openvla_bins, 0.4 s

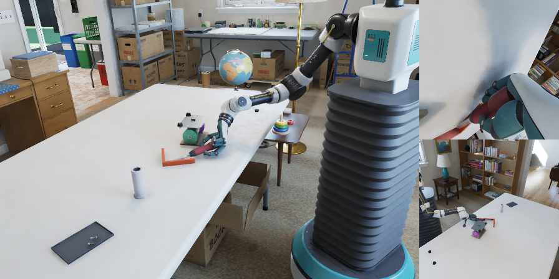R -22 38 1436, -86 45 -23, 50 79 -34, 22, tips 16 30 123, 24 65 125, 6 69 125, -10 43 56, -22 42 51. Base. Camera 682, -4 -90 -43

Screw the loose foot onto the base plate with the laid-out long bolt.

131 126 126 128 128 128 19 128 128 128 128 128 128 128 128 128 128 128 128 128 128 128 128 128 128
